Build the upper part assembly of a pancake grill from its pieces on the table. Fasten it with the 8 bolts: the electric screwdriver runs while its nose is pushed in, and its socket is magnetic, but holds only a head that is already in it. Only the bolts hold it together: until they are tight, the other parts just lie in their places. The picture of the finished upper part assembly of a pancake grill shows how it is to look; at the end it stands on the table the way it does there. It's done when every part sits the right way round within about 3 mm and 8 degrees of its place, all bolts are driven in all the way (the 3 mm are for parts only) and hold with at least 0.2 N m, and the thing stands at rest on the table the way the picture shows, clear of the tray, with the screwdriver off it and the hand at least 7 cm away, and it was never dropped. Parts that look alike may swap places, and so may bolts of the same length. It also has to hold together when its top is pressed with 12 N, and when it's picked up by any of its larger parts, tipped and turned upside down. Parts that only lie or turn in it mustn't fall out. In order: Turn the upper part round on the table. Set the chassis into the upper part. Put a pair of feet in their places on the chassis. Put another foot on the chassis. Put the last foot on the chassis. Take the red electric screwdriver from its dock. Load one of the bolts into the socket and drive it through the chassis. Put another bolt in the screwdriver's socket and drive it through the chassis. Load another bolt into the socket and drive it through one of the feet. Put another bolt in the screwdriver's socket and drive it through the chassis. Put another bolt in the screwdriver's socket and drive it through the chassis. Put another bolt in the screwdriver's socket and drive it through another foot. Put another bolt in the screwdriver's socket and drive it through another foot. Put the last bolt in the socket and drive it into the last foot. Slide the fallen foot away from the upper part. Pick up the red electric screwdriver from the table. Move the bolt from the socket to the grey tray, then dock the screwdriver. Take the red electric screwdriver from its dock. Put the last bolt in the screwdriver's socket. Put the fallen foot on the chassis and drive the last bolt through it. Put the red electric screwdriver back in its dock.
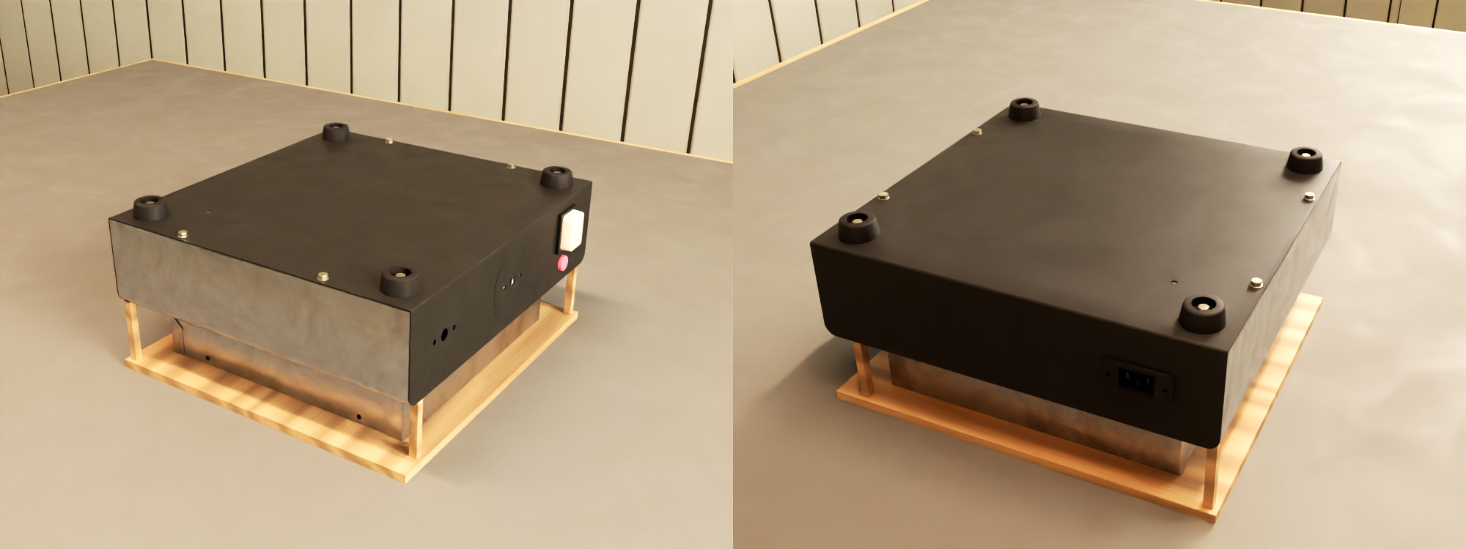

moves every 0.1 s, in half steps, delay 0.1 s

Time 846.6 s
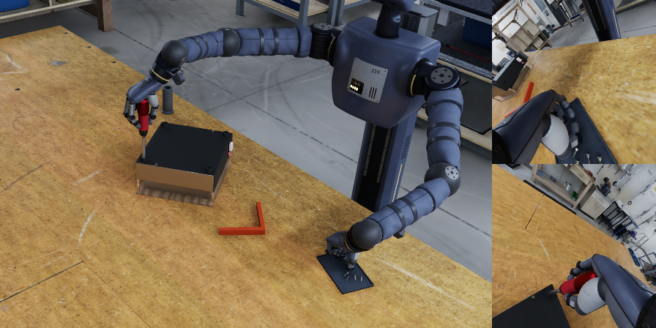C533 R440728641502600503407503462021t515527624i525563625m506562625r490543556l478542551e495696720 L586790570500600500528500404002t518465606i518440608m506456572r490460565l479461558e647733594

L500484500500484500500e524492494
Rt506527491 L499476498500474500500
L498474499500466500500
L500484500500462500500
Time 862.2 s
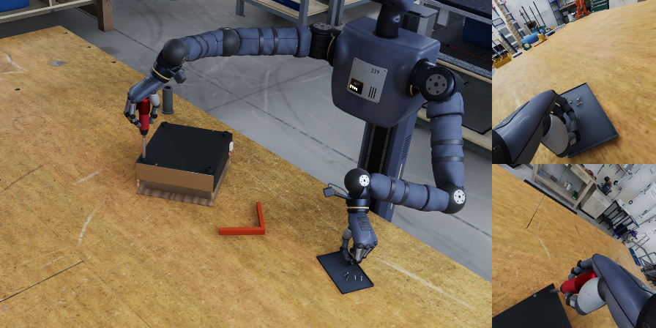C533 R441727641503600504407504462022t515528623i524566624m506566624r490543556l478542551e495696721 L587787569475596489459500591000t517461606i519449608m506456564r490459558l479460552e665762616

Lm500499499l500499499
Lr500499499
Lr500499499l500499499
Lr500498499
hold
L500498500t503489494i502511493
R500498500 L501492498t503488493i503511492
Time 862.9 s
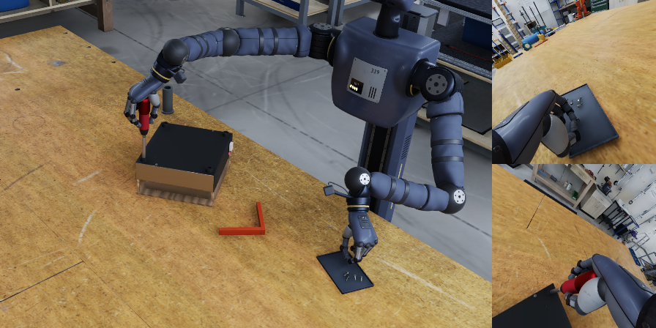C533 R441727641503600504407504462022t515528623i524566624m506566624r490543556l478542551e495696721 L587786569475596489459500591000t517461606i519449608m506455563r490457556l478458551e665762616

R500494500 L501484498e503492490
R500488500 L500474500
R501482498 L501466502
R502472501 L501458502
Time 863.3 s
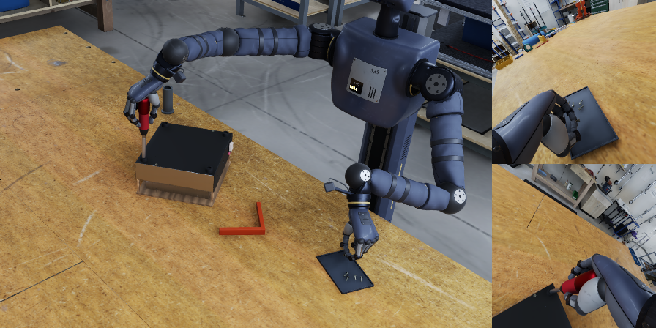C533 R441727641503600504407504462022t515528623i524566624m506566624r490543556l478542551e495696721 L587782569475596489459500591000t517461606i519449608m506455563r490457556l478458551e664761614

R502468501 L502452501
R500462500 L502452501
R501460498 L502460501
R502458499 L500470500
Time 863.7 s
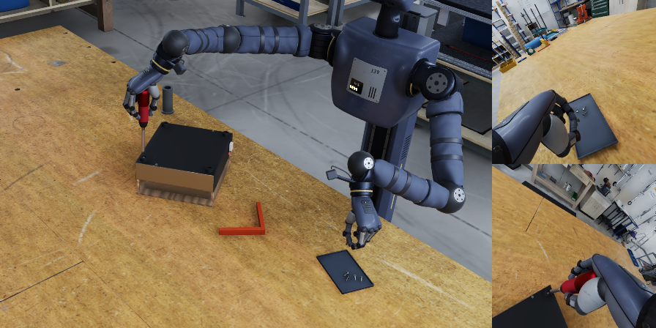C533 R440720641503600503407504462022t516529623i524566624m506566624r490543556l478542551e496693719 L587772569475596489459500591000t517461606i519449608m506455563r490457556l478458551e662759612

R502462499 L500480500
R502470501 L500488500
R500482500
R500490500
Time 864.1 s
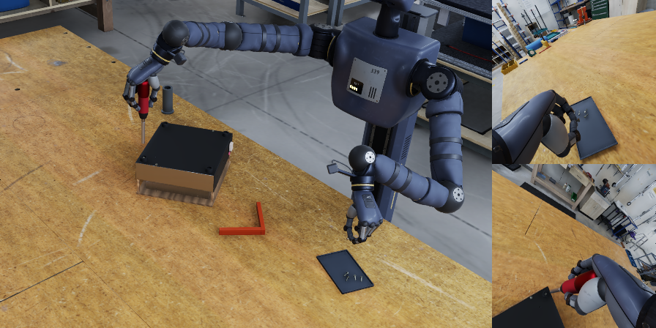C533 R441713641503600503407504462022t516529623i524566624m506566624r490543556l478542551e497689717 L587768569475596489459500591000t517461606i519449608m506455563r490457556l478458551e661757610

R502496501
hold
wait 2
R499498504 L498500501 B500500495
R492498521500502500500 L484500504500504500500 B500500482
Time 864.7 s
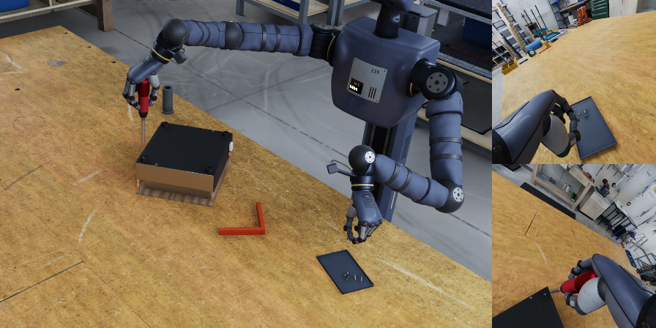C533 R441713641503600503407504462022t516529623i524566624m506566624r490543556l478542551e497689717 L587768569475596489459500591000t517461606i519449608m506455563r490457556l478458551e661757610

R479498554500508500500 L459500514500508500500e474496497 B500500463
R467498589500512500500 L435498526498512499500 B500500447
R469498599498514499500 L431494533498512499500 B500500440
R484498574498510499500 L451496526500510500500 B500500441
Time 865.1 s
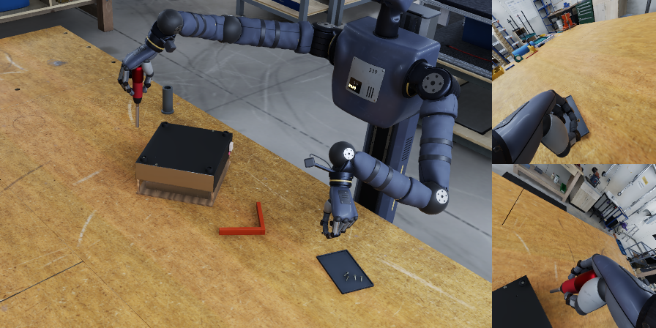C533 R431713668503600504403503476022t516529623i524566624m506566624r490543556l478542551e495690737 L566769576474596493473500596000t517461606i519449608m506455563r490457556l478458551e644757608

R499494525 B500500451
R510494472502496501500 L518500486499498502500 B500500467
R512494425502490501500e500486448 L548502468499490502500 B500500486
R512496402502488501500 L561502459501486502500
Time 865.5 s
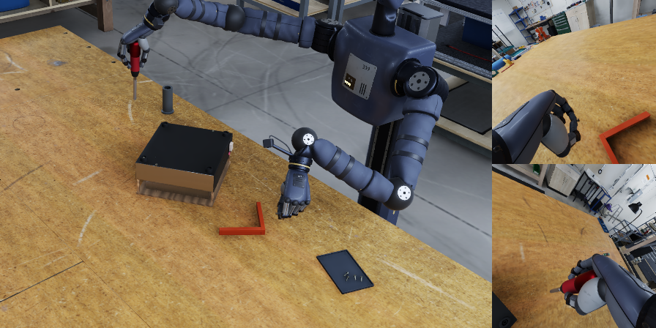C533 R425713706504600502400504494022t516529623i524566624m506566624r490543556l478541551e500691762 L540768591473596497491500600000t517461606i519449608m506455563r490457556l478458551e624757608

R512494410500488500500 L558502464502488501500e548498484
R510496442500492500500 L539498478500492500500
R504498478 L519498493
R499500496 L506498500
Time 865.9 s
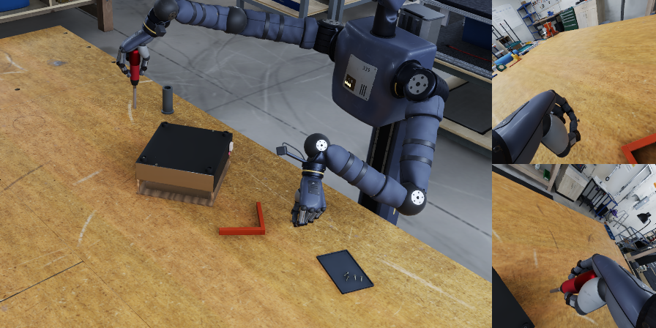C533 R427712689504600503401504486022t516529623i524566624m506566624r490543556l478541551e500688750 L551769584473596496483500599000t517461606i519449608m506455563r490457556l478458551e633757605

hold
hold
Lt504488494
R502496501
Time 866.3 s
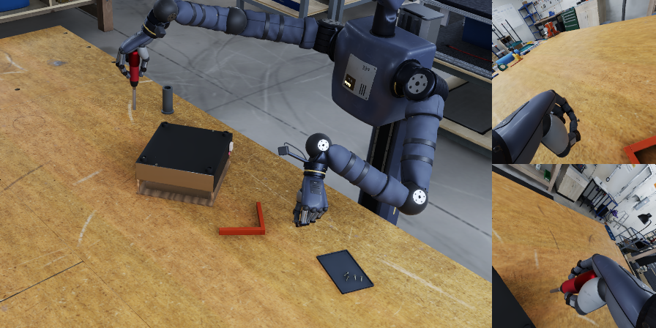C533 R427713689504600503401504486022t516529623i524566624m506566624r490543556l478541551e500688749 L552768583473596495483500599000t517461606i519449608m506455563r490457556l478458551e633757605

hold
Lt503488493
Li503512491
hold
hold
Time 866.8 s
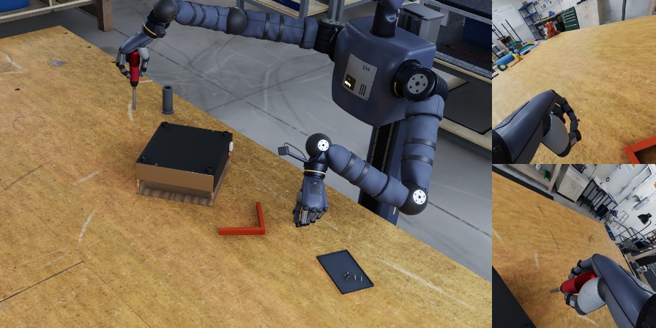C533 R427713689504600503401504486022t516529623i524566624m506566624r490543556l478541551e500688749 L552768583473596495483500599000t518461606i519449608m506455563r490457556l478458551e633757605

hold
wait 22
L500498508501502504500
R504498499 L498496516503504511500
R511498497500498500500 L495496526503508518500
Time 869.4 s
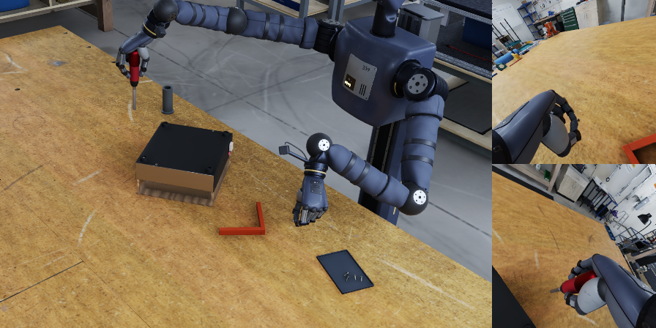C533 R427713689504600503401504486022t516529623i524566624m506566624r490543556l478541551e500688749 L551768585471596496484499599000t518461606i519449608m506455563r490457556l478458551e634757605

R521498491500494500500 L491494533504510524500
R540498482500488500500 L488492542507512529500
R559496475500482500500 L486490550507514533500
R575496469501476498500 L486490550507514535500
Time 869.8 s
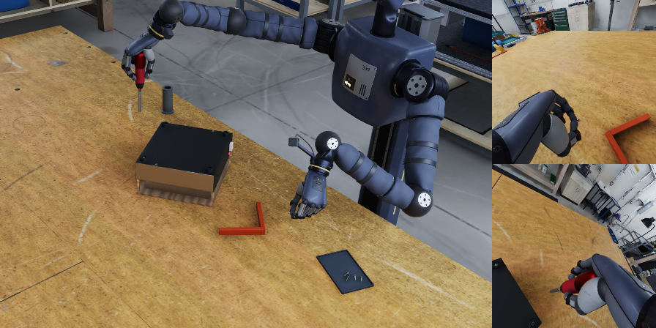C533 R433713686503600503402504480022t516529623i524566624m506566624r490543556l478541551e500690751 L548767593454589503492493599000t518461606i519449608m506455563r490457556l478458551e639761608

R585496463501474498500 L488490551507516535500
R590498460501472498500 L486490550509516534500e542516522
R594500459501472498500 L485492548509514534500
R594498459501472498500e500502508 L483492547507514535500
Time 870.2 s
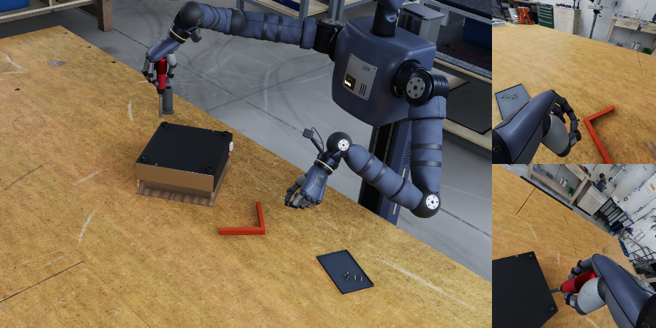C533 R451713678503600504408505461022t516529623i524566624m506566624r490543556l478541551e499692756 L544764604434574514506487599000t518461606i519449608m506455563r490457556l478458551e647766614

R594498459501470498500 L484492550507514535500e540520530
R595498458499470498500e500500494 L484492550507516535500
R595500458501472498500 L485494548507516533500
R593496457501472498500 L483494547509514536500
